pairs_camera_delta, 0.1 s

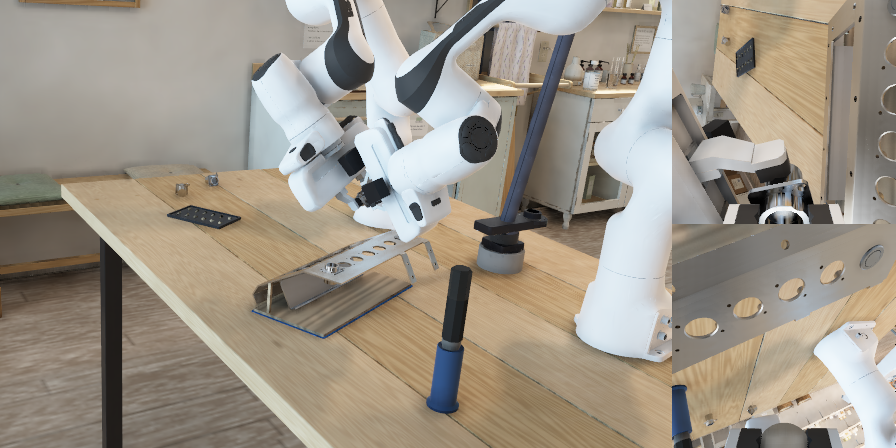R 44 -48 1385, 58 79 17, 62 -57 54, 22. L 64 -53 1359, -51 25 82, 43 90 -1, 24. Camera 595, 8 -95 -31

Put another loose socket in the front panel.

R: position x=+0 y=+0 z=+0 grip=+20 | L: position x=+0 y=+0 z=+0 rotation rx=+0.0 ry=+0.0 rz=+0.0 grip=-24
